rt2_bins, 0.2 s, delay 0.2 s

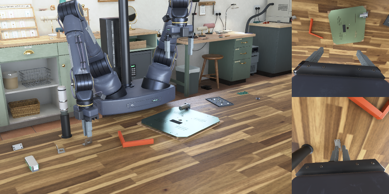R 348 -394 53, 0 1 -100, 96 27 0, 12. L 445 11 360, 0 0 -100, 0 100 0, 110. Base. Camera 1546 -836 614, -81 50 -31, 53 85 -2

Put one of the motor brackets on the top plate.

0 128 128 121 128 128 128 228 128 128 128 128 128 128 0 128 128 128
